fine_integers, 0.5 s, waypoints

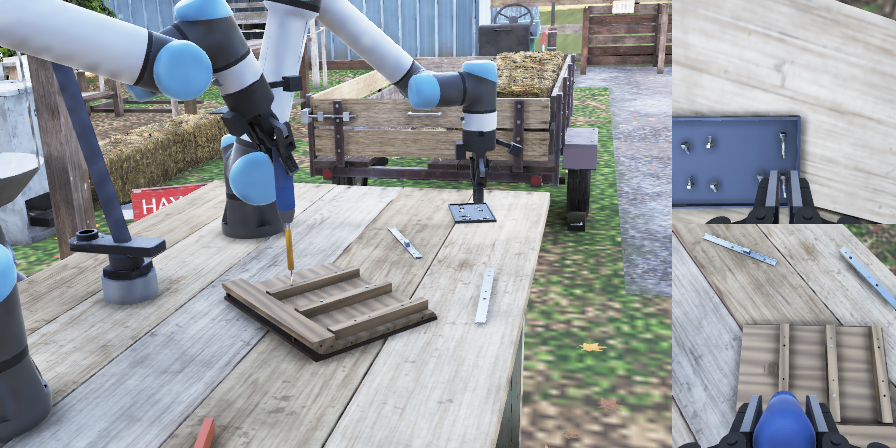R 313 30 261, 26 35 -90, 81 -59 0, 32. L 564 575 69, 0 0 -100, 28 -96 0, 6. Camera 804 -1100 524, -32 90 -30, 95 32 -5
31340,3046,26137,-25736,-13062,-5866,3175,56385,57464,6879,31093,4474,-43,600

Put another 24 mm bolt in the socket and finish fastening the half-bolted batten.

31255,3036,25518,-25789,-13091,-5778,2207,56383,57459,6879,31094,4471,-45,800
